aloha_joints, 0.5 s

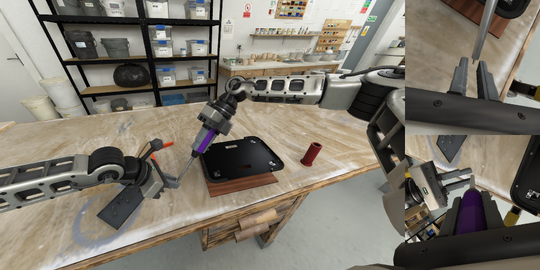R joints 105 51 -109 94 -41 67 15, 441 -137 199, -17 63 -75, 20 -73 -66, 29. L joints 82 32 -97 111 -104 43 7, 415 -40 100, 16 -61 -78, -97 -26 0, 15. Torso joints 351. Base. Head -20 35. Camera 123 -30 481, 77 -28 -57, -34 -94 0
[1.436, 0.559, -1.695, 1.929, -1.824, 0.752, 0.118, 0.14, 1.835, 0.891, -1.900, 1.644, -0.724, 1.176, 0.264, 0.26, 0.351, 0.000, 0.000, 0.000, -0.351, 0.612]

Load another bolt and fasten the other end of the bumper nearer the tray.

[1.461, 0.679, -1.698, 2.017, -1.813, 0.830, 0.186, 0.14, 2.037, 0.909, -1.927, 1.740, -0.868, 1.314, 0.454, 0.00, 0.351, 0.000, 0.000, 0.000, -0.349, 0.612]
